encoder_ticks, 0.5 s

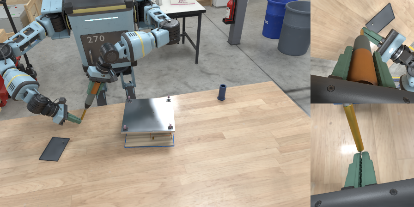R joints 90 49 -106 86 -45 47 -88, 473 -186 110, -6 71 -70, 100 9 0, 2. L joints 105 15 -94 92 -85 57 96, 468 -82 267, 5 -49 -87, 35 -80 48, 34. Torso joints 487. Base. Camera 1445 56 927, -77 12 -62, 18 98 -4
3075,2607,845,3023,1532,2583,1050,2,3245,2224,978,3097,1081,2692,3145,34,487,0,0,2048

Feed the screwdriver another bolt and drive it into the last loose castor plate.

3074,2607,846,3023,1534,2583,1048,0,3233,2227,990,3100,1068,2699,2828,1,487,0,0,2048
